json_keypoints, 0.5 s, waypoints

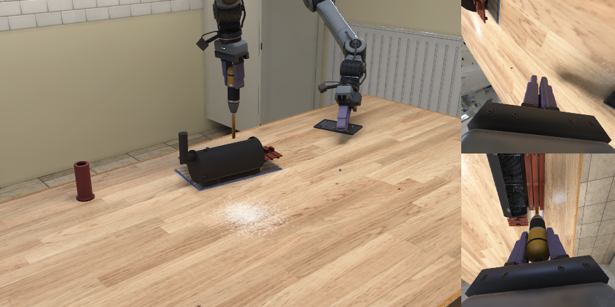R 265 -204 247, -1 12 -99, -100 0 1, 36. L 385 150 66, 35 -59 -73, -18 72 -67, 8. Base. Camera 1437 -1178 647, -72 59 -38, 64 77 -1
{"right": {"points": [265.5, -218.2, 366.5, 292.8, -204.0, 247.1, 236.9, -204.1, 247.4]}, "left": {"points": [343.2, 220.1, 153.3, 382.9, 159.9, 56.3, 387.9, 139.6, 75.0]}, "base": [0.0, 0.0, 0.000]}

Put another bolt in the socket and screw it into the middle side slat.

{"right": {"points": [265.4, -218.1, 367.2, 274.6, -203.9, 248.0, 254.6, -204.0, 248.1]}, "left": {"points": [338.9, 242.9, 165.9, 375.7, 189.8, 63.8, 366.3, 165.7, 77.0]}, "base": [0.1, -0.2, 0.000]}
